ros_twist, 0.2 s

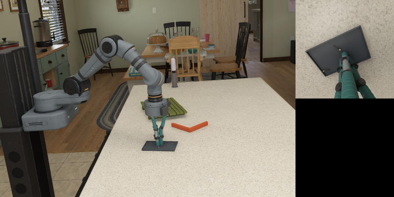R 599 -147 14, 0 0 -100, -99 -15 0, 5. Base. Camera 714 -1600 631, -10 96 -27, 99 8 -8

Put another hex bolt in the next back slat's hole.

twist: {linear: {x: -0.004, y: -0.002, z: -0.003}, angular: {x: 0.00, y: 0.00, z: 0.00}}
gripper: {position: 0.000}
cmd_vel: {linear: {x: 0.000, y: 0.000}, angular: {z: 0.00}}
